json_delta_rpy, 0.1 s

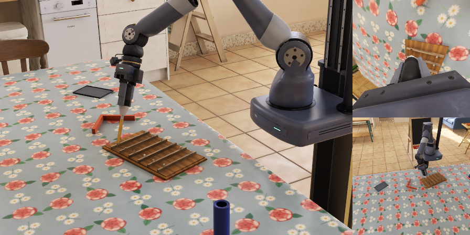R 563 -233 142, 35 28 -89, -70 -55 -45, 36. Base. Camera 1099 1286 773, -39 -83 -40, -90 44 -3

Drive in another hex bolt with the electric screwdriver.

{"arm": {"position": {"x": 1.8, "y": 12.1, "z": 5.4}, "rotation": {"roll": -1.6, "pitch": 2.0, "yaw": -0.5}, "grip": 0.00}}
